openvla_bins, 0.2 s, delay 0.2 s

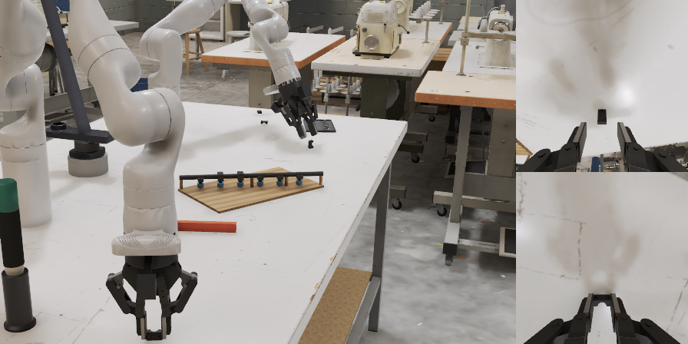R -153 220 1025, -1 95 31, -100 1 -6, 23. L 142 -124 2030, 34 94 -6, 70 -21 68, 42. Camera 1326, 1 -95 -31

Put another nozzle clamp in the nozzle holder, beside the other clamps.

139 115 146 130 128 127 35 128 128 128 128 128 128 127
